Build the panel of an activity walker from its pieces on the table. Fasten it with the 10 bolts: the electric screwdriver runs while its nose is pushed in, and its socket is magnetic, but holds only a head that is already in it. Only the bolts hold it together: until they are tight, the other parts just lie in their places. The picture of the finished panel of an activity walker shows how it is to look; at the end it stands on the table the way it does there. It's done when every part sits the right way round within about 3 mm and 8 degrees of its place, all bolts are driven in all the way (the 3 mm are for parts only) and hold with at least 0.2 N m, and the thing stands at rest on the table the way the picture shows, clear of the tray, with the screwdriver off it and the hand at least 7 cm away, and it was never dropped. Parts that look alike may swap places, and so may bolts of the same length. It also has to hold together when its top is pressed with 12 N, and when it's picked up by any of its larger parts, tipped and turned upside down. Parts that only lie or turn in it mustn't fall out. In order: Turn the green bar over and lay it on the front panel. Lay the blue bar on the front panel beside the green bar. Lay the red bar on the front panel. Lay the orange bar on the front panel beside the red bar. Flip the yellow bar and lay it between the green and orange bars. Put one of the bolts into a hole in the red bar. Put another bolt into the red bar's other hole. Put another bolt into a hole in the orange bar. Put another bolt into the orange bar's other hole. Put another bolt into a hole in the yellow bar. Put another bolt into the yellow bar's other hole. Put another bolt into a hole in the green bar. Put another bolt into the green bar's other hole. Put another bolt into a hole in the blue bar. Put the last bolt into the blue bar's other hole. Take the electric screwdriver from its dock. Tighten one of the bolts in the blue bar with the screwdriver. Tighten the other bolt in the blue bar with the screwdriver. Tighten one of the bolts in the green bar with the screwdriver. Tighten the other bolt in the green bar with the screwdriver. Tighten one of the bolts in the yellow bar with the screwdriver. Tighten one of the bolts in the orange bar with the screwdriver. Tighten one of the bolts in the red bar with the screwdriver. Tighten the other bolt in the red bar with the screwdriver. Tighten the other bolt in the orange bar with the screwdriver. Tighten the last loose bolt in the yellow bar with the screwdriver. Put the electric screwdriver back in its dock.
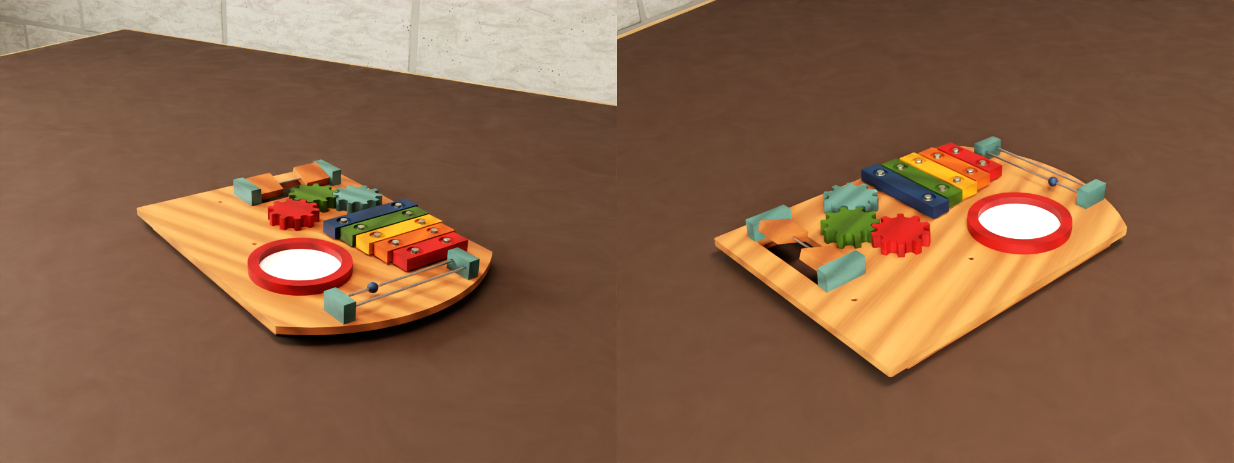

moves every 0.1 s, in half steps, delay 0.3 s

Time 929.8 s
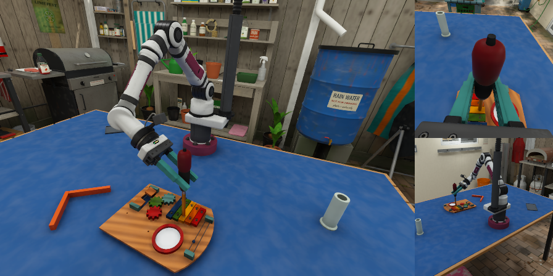C527 R496582340577552462456501410029

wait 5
R498502500
R498504500
hold
R500504502
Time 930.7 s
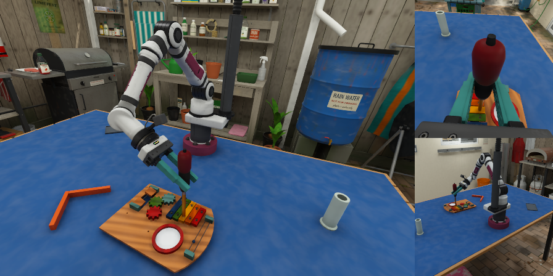C527 R496583340577552463456501410029

R500506502
hold
hold
hold
